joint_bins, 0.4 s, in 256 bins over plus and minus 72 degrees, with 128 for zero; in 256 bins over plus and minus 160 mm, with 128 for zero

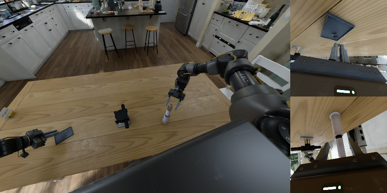R joints 84 47 -122 79 -61 53 -10, 412 -333 900, -49 59 -64, -77 -64 0, 60. L joints 42 65 -70 74 -30 20 39, 540 473 823, 46 -50 -73, 80 59 10, 8. Torso joints 803. Base. Camera 121 -26 1493, 59 -22 -78, -35 -94 0

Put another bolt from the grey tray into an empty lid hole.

128 128 128 128 128 128 128 140 146 126 118 151 114 112 79 0 128 128 128 128
